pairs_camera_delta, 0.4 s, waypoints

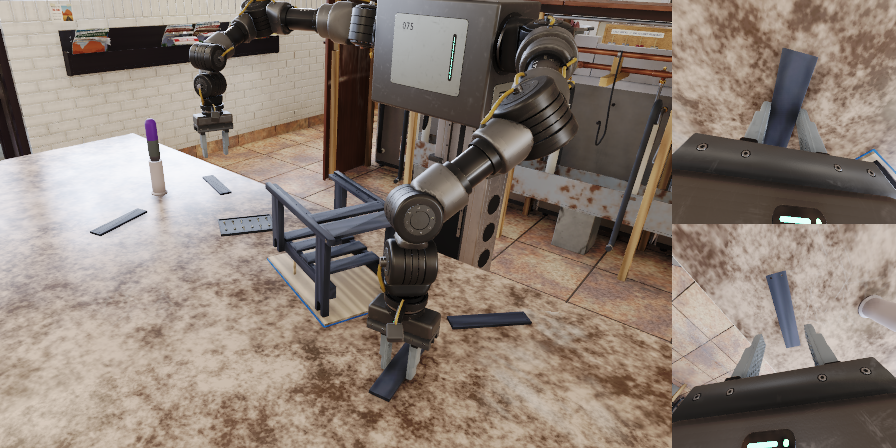R -378 -226 1586, -3 89 45, -85 21 -48, 55. L 108 245 871, -3 90 44, -86 -25 45, 37. Base. Camera 624, 3 -90 -44

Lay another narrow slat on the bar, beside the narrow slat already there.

R: position x=+0 y=+0 z=+0 | L: position x=+3 y=-162 z=+8 rotation rx=-0.4 ry=+9.0 rz=+4.4 grip=-10 | base forward=+0 left=+0 turn_left=+0.0
